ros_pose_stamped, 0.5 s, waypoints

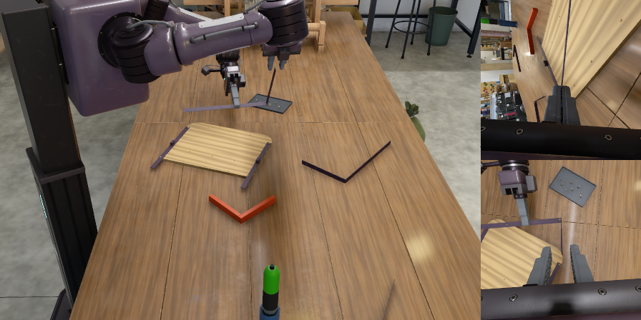R 570 -7 1026, 15 44 -88, 94 -33 -1, 25. L 508 124 849, -30 -83 -47, 15 44 -88, 0. Base. Camera -245 -1170 1655, 42 71 -57, 86 -51 0
right_pose: {position: {x: 0.5700, y: -0.0069, z: 1.0260}, orientation: {x: -0.793, y: -0.559, z: -0.196, w: 0.142}}
right_gripper: {position: 0.0250}
left_pose: {position: {x: 0.5079, y: 0.1242, z: 0.8487}, orientation: {x: -0.146, y: -0.844, z: 0.507, w: 0.092}}
left_gripper: {position: 0.0004}
base: {forward: 0.0000, left: 0.0000, turn_left: 0.000}

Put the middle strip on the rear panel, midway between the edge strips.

right_pose: {position: {x: 0.5789, y: 0.0130, z: 0.9874}, orientation: {x: -0.793, y: -0.559, z: -0.195, w: 0.142}}
right_gripper: {position: 0.0180}
left_pose: {position: {x: 0.5081, y: 0.1244, z: 0.8488}, orientation: {x: -0.146, y: -0.844, z: 0.508, w: 0.091}}
left_gripper: {position: 0.0000}
